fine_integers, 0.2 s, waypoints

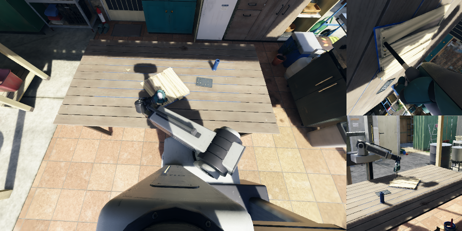R 444 219 133, 17 -97 -17, 88 23 -42, 0, tips 37 65 101, 19 31 73, 5 29 74, -8 26 69, -21 28 65. Base. Camera 8 174 884, 36 1 -93, 3 -100 0
44373,21913,13315,8992,17259,-13007,0,3657,6530,10105,1892,3139,7336,533,2882,7353,-838,2578,6880,-2113,2764,6535,0,0,0

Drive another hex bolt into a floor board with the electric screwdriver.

44547,22254,13390,9100,16971,-13039,0,3367,7000,9923,1922,3044,7038,535,2881,7343,-813,2893,5133,-1765,2874,4939,-1,-4,-1
